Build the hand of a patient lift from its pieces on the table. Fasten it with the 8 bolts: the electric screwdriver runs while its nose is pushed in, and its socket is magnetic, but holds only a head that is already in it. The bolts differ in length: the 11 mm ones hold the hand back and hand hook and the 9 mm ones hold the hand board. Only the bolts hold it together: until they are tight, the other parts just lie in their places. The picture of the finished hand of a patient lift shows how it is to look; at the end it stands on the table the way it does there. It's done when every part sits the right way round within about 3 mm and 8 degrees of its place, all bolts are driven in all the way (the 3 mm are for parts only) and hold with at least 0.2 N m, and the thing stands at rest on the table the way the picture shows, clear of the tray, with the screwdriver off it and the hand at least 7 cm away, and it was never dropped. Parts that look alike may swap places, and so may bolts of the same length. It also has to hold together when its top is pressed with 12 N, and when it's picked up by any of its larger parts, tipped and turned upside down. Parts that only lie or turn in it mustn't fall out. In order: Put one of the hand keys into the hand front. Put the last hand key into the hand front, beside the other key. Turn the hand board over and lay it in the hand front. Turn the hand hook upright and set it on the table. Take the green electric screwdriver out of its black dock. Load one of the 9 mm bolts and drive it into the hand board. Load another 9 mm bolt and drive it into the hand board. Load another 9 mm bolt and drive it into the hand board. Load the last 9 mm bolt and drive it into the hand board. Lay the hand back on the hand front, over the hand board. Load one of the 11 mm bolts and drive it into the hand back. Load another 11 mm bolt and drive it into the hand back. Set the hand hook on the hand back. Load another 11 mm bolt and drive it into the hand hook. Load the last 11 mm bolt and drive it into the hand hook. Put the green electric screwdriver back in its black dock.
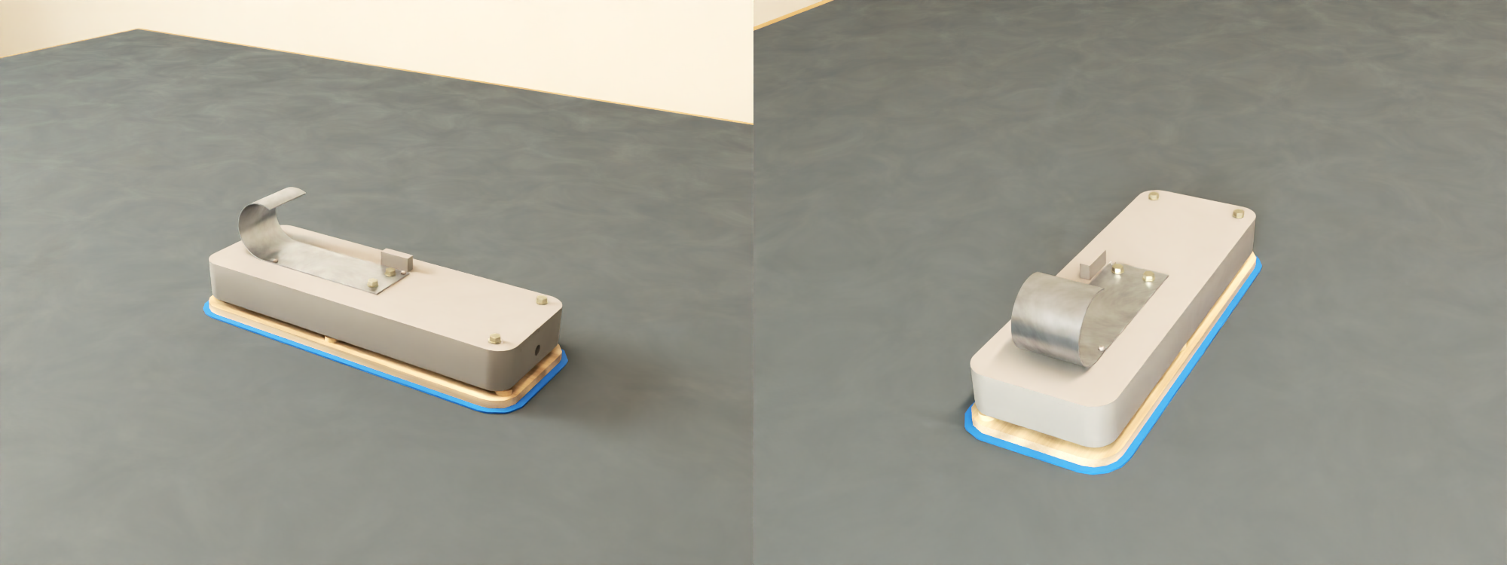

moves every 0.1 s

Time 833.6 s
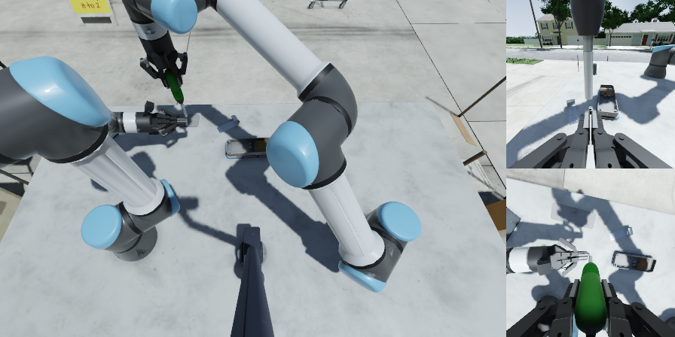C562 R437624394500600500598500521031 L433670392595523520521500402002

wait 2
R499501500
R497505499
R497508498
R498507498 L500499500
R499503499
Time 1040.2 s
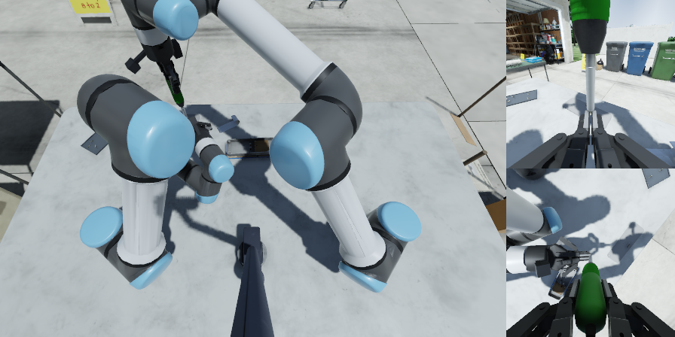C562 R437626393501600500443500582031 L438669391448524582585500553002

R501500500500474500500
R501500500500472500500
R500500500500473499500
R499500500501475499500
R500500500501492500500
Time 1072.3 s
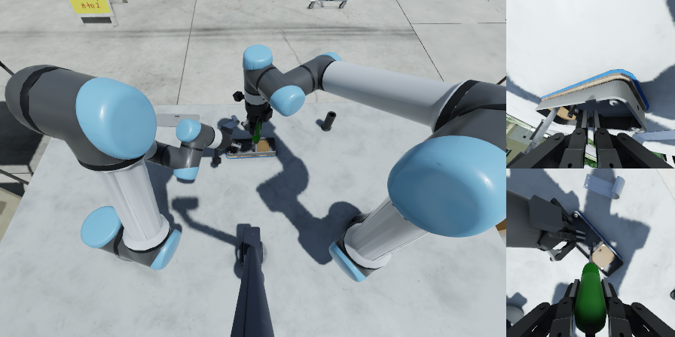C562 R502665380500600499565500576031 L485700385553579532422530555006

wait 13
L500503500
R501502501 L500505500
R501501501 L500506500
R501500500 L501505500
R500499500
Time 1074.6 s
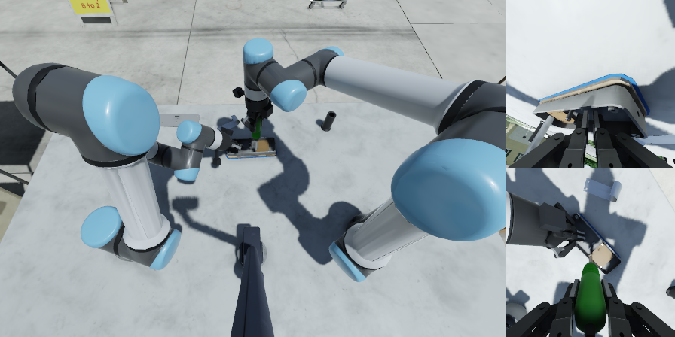C562 R502660380500600499565500576031 L485701385552579532422530555007

R499478501 L493474502502502502500
R500480501 L483473503503503505500
R500487501 L467481504505505509500
L453492505506508513500
L447499506506509515500
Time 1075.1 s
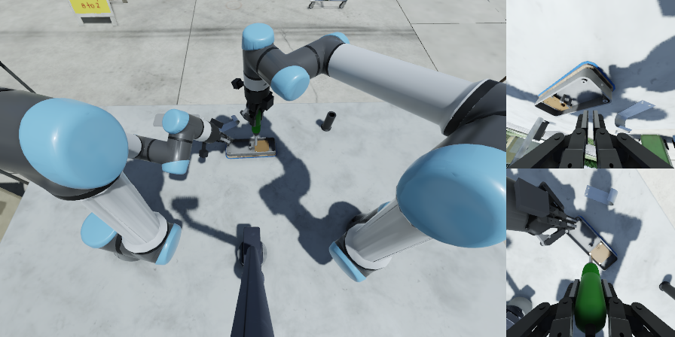C562 R502652381500600499565500576031 L472690387545582534424516563006

L446501506506510515500
L445502507505510515500
L444503508504510515500
L445503507502511515500
L445502506501511515500
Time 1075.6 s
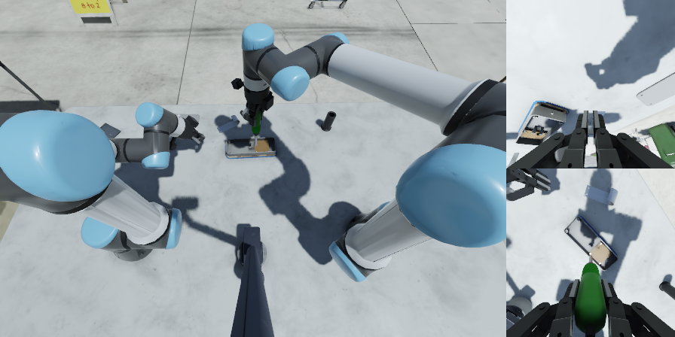C562 R502652381500600499565500576031 L442691391530589535437492577006

L444501506501512515500
L443501506500512514500
L443502506498512513500
L443503507497513513500
L442502508497513512500
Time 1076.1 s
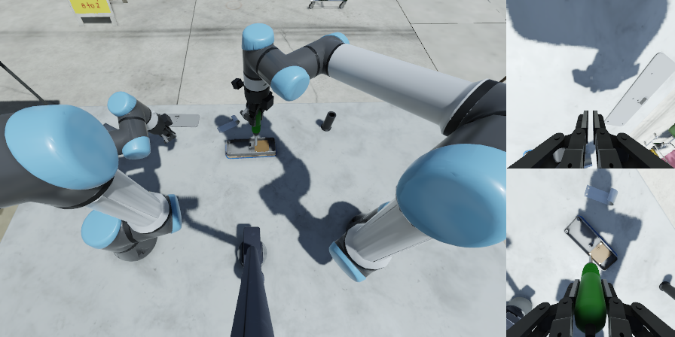C562 R502652381500600499565500576031 L411692394516594529460479589006

L444500508497513511500
L446499509496514511500
L447500509495514510500
L447501507494514509500
L445501505493515508500
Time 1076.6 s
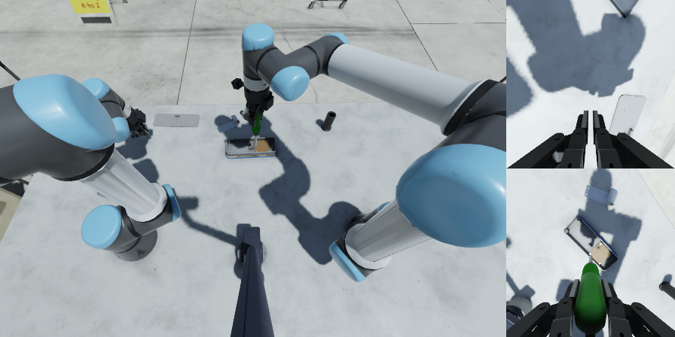C562 R502652381500600499565500576031 L382692399506598519489481598006

L445501506493515506500
L444501507493515505500
L445501507493515505500
L447500508493515504500
L452503508494514502500
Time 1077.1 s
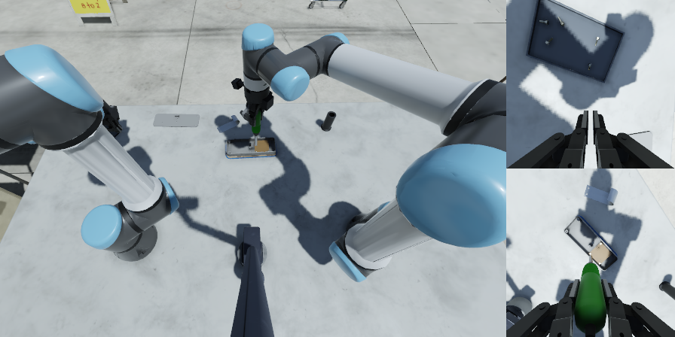C562 R502652381500600499565500576031 L352692402501600506518494598006

L459509507495512501500
L472515504496508501500
L487517502
L496512500
L500505500500500501500
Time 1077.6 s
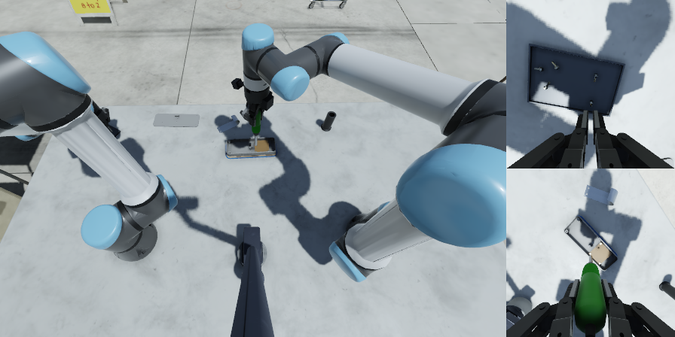C562 R502652381500600499565500576031 L339699404501600500530500595006

hold
hold
hold
L500500500
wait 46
L499500500500500500504
L497503501
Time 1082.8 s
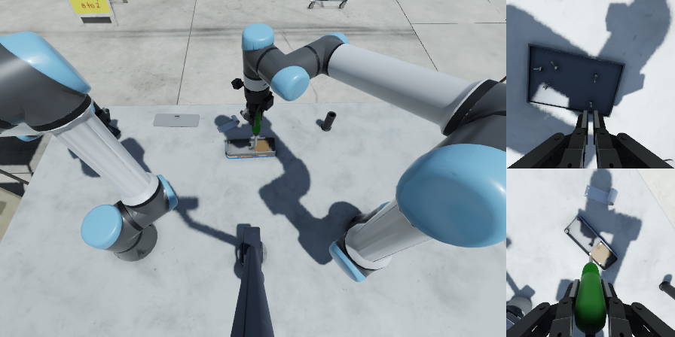C562 R502652381500600499565500576031 L339699404500600500530500595009

L494507503
L494509503
L495509501
L497507501
L499507500
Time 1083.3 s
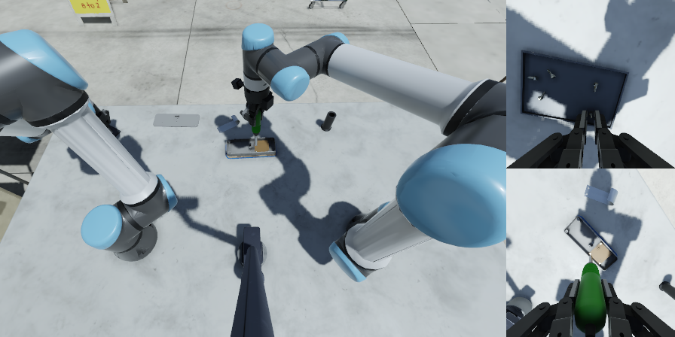C562 R502652381500600499565500576031 L337703405500600500530500595010

L500506500
L501505500
L501503500
hold
hold
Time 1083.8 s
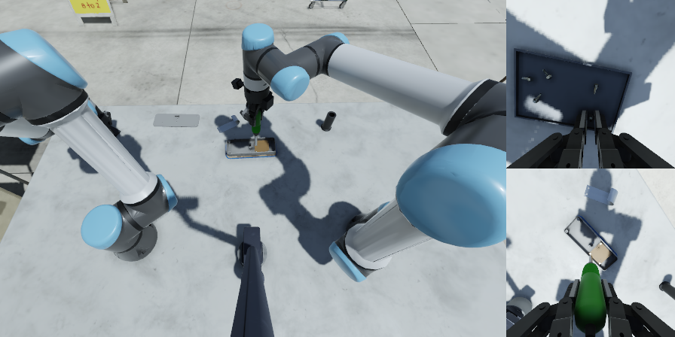C562 R502652381500600499565500576031 L337705405500600500530500595010

L500500500500500500495
L500500500500500500495
hold
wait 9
L499500500
L497499501
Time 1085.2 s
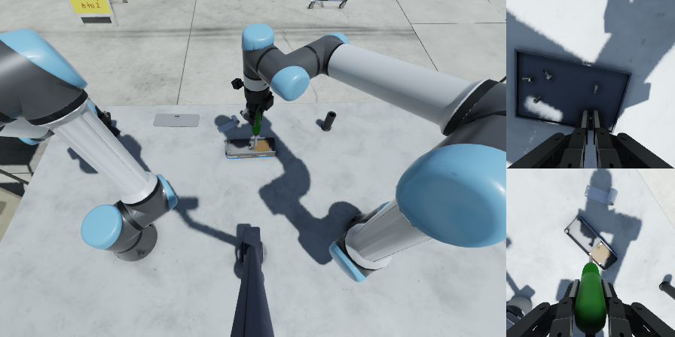C562 R502652381500600499565500576031 L337705405500600500530500595006

L495499502
L494500502
L494500502
L496499501
L497499501
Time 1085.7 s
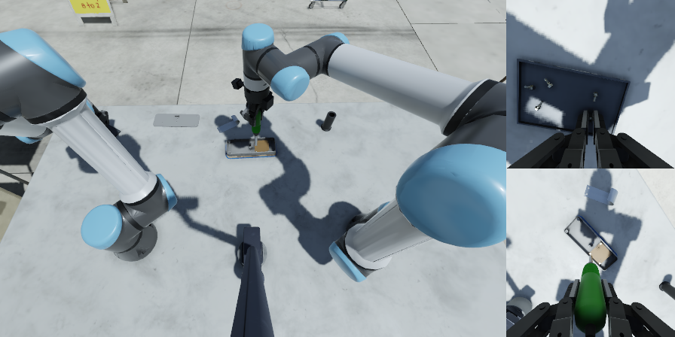C562 R502652381500600499565500576031 L334705406500600500530500595006

L499500500
hold
L500500500
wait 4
L500500500500500500504
hold
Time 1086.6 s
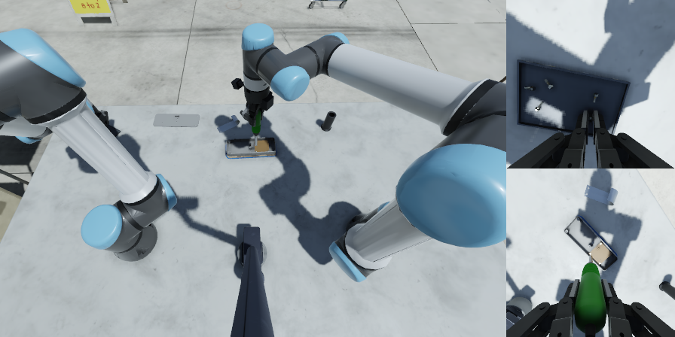C562 R502652381500600499565500576031 L334705406500600500530500595010

hold
hold
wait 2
L501497500
L502491499
L504487499
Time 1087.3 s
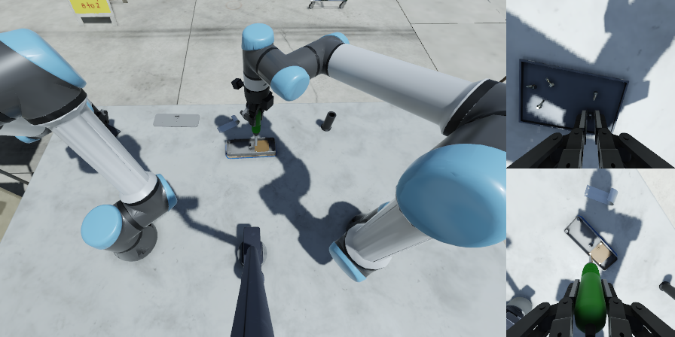C562 R502652381500600499565500576031 L334703406500600500530500595011

L507487498
L508490498
L506495499
hold
hold
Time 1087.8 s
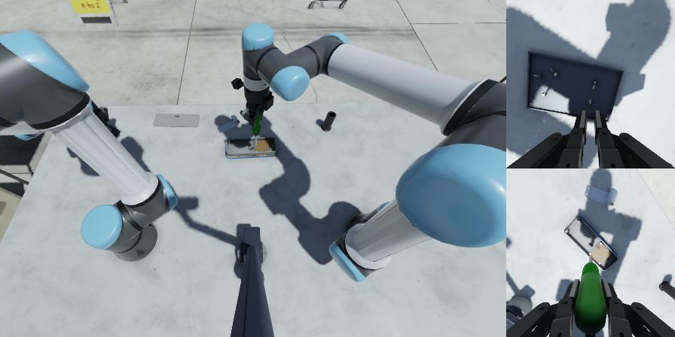C562 R502652381500600499565500576031 L337699405500600500530500595011

L500500500500500500503
hold
L500500500500500500497
hold
hold
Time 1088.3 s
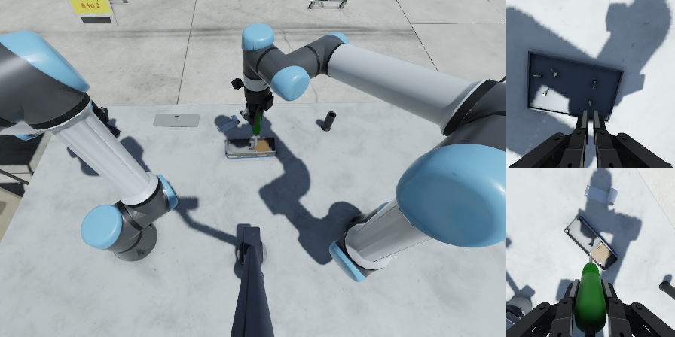C562 R502652381500600499565500576031 L337699405500600500530500595007

hold
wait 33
L500501500
L499503499
L499505499500499500500
L500506500
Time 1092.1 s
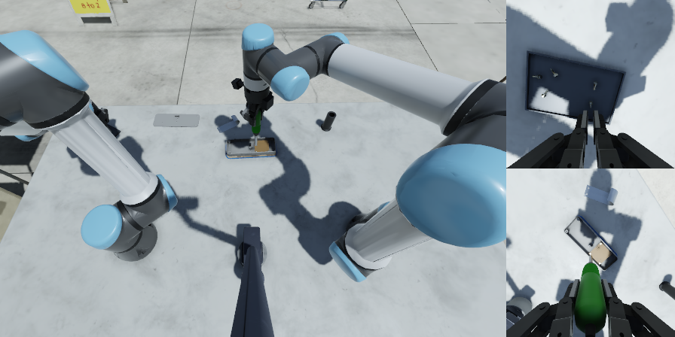C562 R502652381500600499565500576031 L337701405500600500529500596007

L500506501
L500505500500499500500
L499505499
L499505500
L500505500
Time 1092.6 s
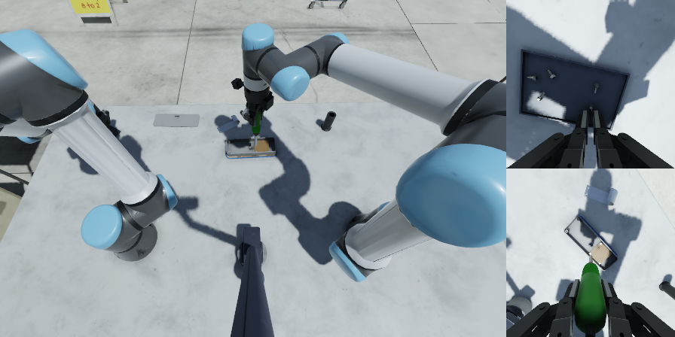C562 R502652381500600499565500576031 L337704405500600500529500596007

L501503500
L500502500
hold
L500502500
L500502500
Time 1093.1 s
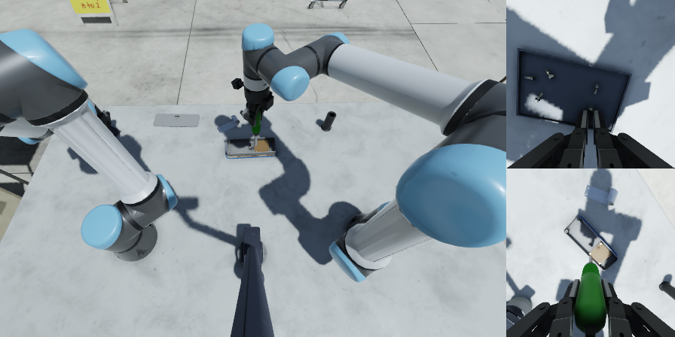C562 R502652381500600499565500576031 L337705405500600500529500596007

L500502500
L500502500
hold
L500500500
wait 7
L500500500500500500493
hold
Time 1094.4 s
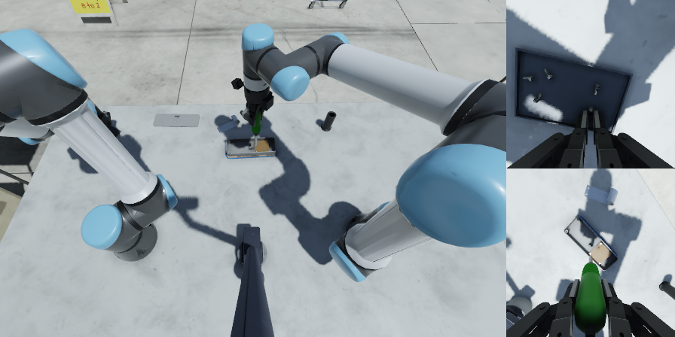C562 R502652381500600499565500576031 L337705405500600500529500596006

hold
hold
hold
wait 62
L500495500
L500486500
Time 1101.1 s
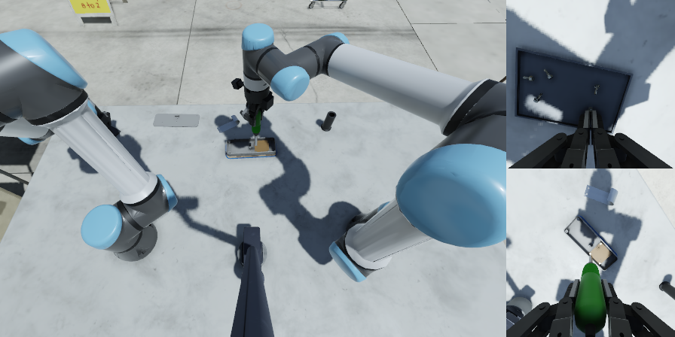C562 R502652381500600499565500576031 L337705405500600500529500596002

L503477500500502502500
L509471499500504504500
L521473498501509510500
L535482495501514516500
R497497502500498500500 L545489492502516520500
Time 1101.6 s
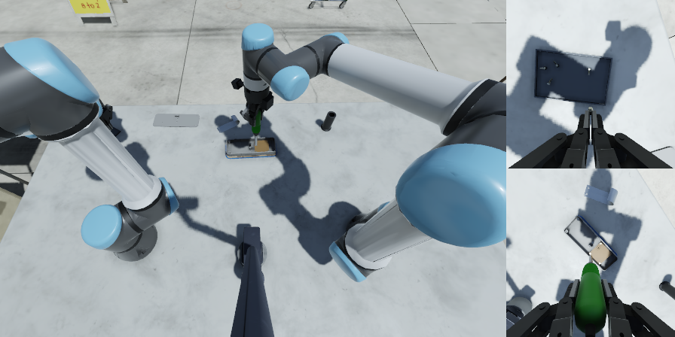C562 R502652381501600499565500576031 L346692404486599503541503591002

R490492505500494500500 L547490490504516521500
R482486510500489500500 L549489490506516520500
R474480516500483500500 L550490492507516519500
R468476519500479500500 L551490494508515519500
R462474520500477501500 L551490494510514518500
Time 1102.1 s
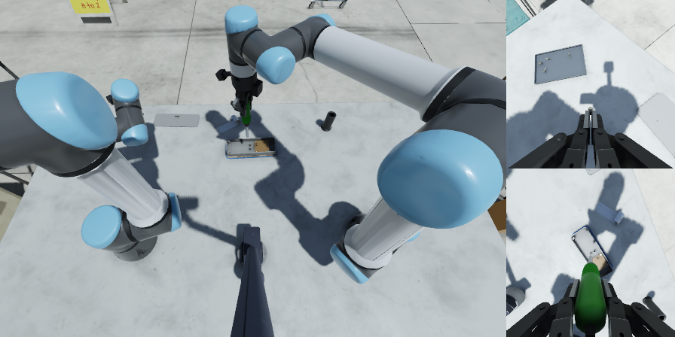C562 R491644387501600499545500589031 L373686399454586523563513577002

R460475518500477501500 L550490493512513516500
R460476517500477501500 L549491492513512515500
R460478515500477501500 L549491493514511514500
R460479514500477500500 L548491494514510513500
R459480511500477500500 L549492495515510511500
